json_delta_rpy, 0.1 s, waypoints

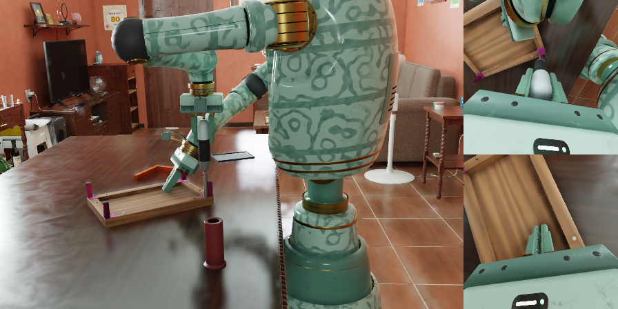R 463 64 26, 45 38 -81, 64 -77 -1, 4. L 318 99 196, 1 -2 -100, -95 -30 0, 32. Base. Camera -227 1250 483, 36 -90 -26, -93 -37 -3

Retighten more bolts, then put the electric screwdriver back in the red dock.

{"right": {"position": {"x": 0.3, "y": -0.5, "z": -2.0}, "rotation": {"roll": -0.1, "pitch": 0.3, "yaw": 0.1}, "grip": 0.06}, "left": {"position": {"x": 0.2, "y": -0.2, "z": -6.0}, "rotation": {"roll": -0.2, "pitch": 0.2, "yaw": -0.1}, "grip": 0.20}, "base": {"forward": -0.2, "left": -0.2, "turn_left": 0.0}}
